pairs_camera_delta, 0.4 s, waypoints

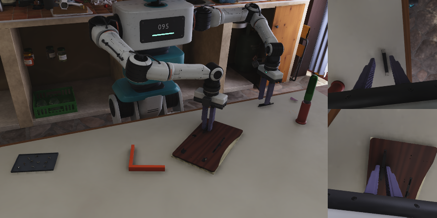R 186 77 1318, -2 86 51, 84 29 -45, 16. L 495 -48 1510, -2 85 52, -35 -49 80, 40. Base. Camera 774, 2 -85 -52

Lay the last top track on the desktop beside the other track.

R: position x=-10 y=-19 z=-15 rotation rx=-0.1 ry=+1.3 rz=+0.7 | L: position x=+0 y=+15 z=+18 rotation rx=+0.1 ry=-0.3 rz=-0.7 grip=-23
